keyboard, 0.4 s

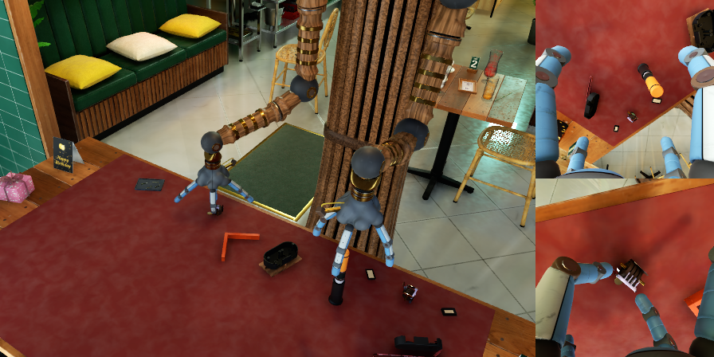R -166 1216 1511, 0 100 0, 5 0 -100, 57, tips 0 -39 179, 146 0 158, 0 38 179, -146 0 158. L 274 939 995, 0 100 0, -86 0 51, 195, tips 0 110 179, 110 0 179, 0 -110 179, -110 0 179. Base. Camera 1267, 2 58 81, 100 -4 0

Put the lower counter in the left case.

R> f12 w1
